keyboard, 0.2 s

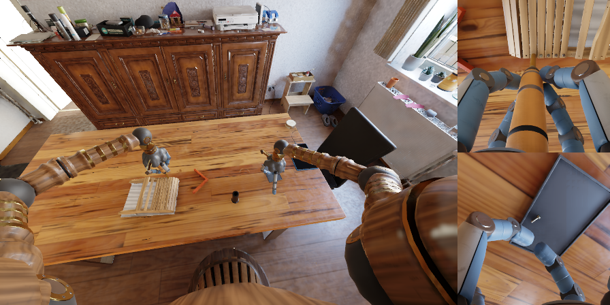R 288 956 558, 0 100 -1, 100 0 -4, 9, tips 0 -14 163, 146 0 157, 0 14 163, -144 0 159. L -392 814 511, 1 100 2, -68 2 -73, 20, tips 0 24 178, 21 -13 176, -5 -16 175, -15 7 175. Base. Camera 991, 0 79 61, 100 0 0

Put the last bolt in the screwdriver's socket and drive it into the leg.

L> x15
